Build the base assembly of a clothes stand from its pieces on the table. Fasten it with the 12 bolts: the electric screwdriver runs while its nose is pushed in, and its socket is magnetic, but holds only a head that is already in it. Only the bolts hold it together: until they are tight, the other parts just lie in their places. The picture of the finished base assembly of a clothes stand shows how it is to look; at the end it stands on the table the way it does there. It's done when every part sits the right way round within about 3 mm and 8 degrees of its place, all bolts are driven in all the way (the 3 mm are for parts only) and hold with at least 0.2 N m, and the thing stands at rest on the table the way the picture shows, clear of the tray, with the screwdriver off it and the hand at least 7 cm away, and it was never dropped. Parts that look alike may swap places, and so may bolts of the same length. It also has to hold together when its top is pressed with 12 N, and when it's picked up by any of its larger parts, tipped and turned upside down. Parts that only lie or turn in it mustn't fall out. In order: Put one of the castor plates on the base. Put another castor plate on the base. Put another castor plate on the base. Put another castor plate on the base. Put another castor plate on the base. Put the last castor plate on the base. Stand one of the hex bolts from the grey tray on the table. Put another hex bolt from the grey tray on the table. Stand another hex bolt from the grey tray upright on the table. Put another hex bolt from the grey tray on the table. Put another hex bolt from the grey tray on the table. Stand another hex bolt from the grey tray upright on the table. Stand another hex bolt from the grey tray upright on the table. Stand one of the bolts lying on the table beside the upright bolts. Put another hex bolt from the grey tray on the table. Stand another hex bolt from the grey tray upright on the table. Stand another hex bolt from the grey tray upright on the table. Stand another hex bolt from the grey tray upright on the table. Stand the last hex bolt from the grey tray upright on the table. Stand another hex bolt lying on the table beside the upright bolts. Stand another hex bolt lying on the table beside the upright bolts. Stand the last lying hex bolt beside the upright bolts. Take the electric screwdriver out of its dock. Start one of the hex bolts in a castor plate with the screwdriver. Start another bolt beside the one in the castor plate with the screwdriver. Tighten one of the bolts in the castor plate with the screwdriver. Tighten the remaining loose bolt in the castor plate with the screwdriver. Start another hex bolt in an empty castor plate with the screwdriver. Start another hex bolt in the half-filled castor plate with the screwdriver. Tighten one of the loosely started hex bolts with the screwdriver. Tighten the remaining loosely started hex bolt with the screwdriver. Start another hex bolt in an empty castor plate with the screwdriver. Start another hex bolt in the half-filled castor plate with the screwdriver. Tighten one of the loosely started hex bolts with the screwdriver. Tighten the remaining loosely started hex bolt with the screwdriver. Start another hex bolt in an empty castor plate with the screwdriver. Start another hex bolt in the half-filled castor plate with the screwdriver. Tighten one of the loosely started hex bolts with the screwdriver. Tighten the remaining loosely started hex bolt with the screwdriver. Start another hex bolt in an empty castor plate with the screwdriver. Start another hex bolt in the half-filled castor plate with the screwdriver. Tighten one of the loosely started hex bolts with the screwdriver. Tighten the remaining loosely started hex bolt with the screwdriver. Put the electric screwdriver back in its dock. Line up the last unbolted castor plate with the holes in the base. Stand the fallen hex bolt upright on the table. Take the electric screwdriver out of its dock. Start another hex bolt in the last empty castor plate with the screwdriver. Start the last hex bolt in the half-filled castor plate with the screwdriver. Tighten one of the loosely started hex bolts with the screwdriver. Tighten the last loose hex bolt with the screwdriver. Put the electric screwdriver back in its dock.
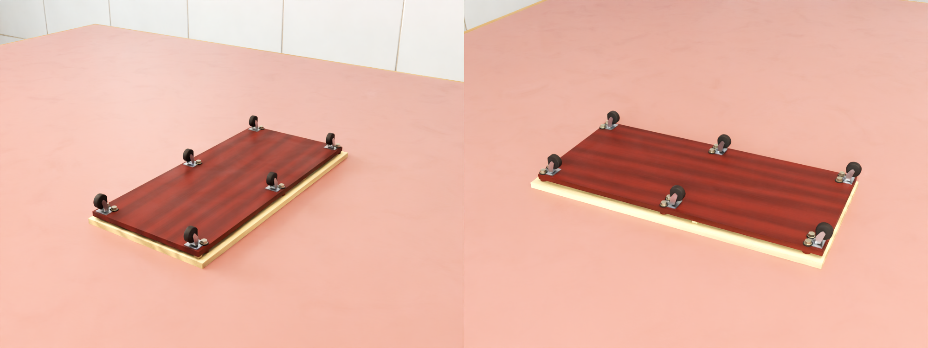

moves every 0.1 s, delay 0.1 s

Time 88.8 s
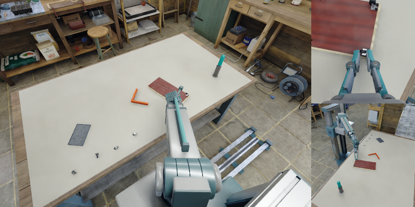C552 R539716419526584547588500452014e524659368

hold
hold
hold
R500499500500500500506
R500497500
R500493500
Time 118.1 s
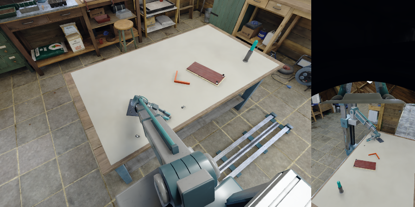C554 R518724385589537472530500596020e476691381

hold
R500502500
R500502500
R500503500
hold
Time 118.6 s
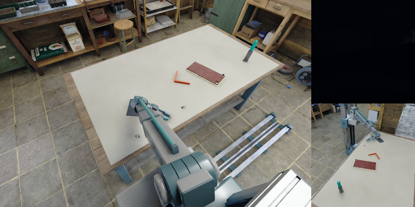C554 R518725385589537473529500596020e476692380

R500502500
R499502499
R499502499
hold
R500502500
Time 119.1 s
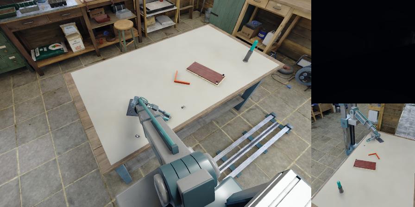C554 R518725385589537473529500596020e475693380

hold
hold
R500500500
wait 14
R501500500
R502500500
R503500500
hold
hold
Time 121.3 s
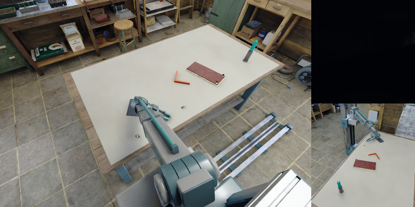C554 R518725385589537473529500596020e476693380

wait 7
R500500500500500500489
hold
hold
hold
hold
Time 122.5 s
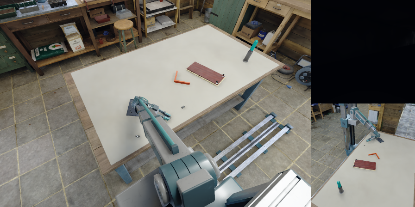C554 R518725385589537473529500596014e476693380

hold
R500499500500500500495
R500497500
R500494500
R500491500
R500487500
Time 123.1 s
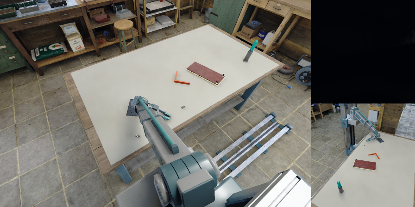C554 R518724385589537473529500596014e476692380

R499484500
R499485500
R499489500
hold
hold
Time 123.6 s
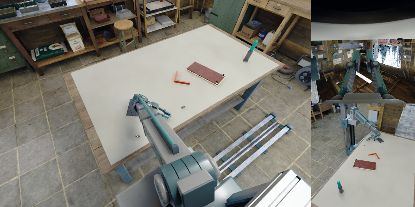C554 R518719385589537473529500596014e476687380

hold
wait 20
R502496502501501500500
R506488507504503502500
R512478514508506503500
R517470524513509505500
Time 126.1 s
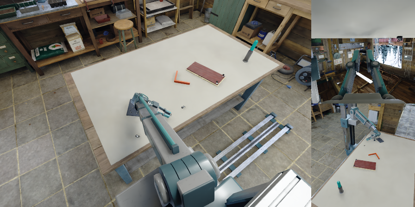C553 R525711391588538473530499595014e483680385

R524470534518512506500
R531475544522514508500
R537483551525516509500
R540488556527518510500
R542492557528519510500
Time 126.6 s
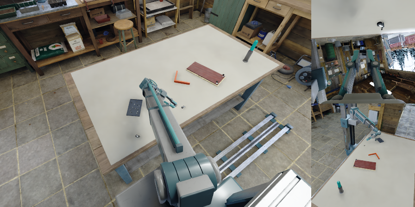C553 R536701406578554470548479585014e495664398

R543496558529520511500
R543498557531520511500
R544498557532521512500
R544498557533521512500
R543499559533522512500
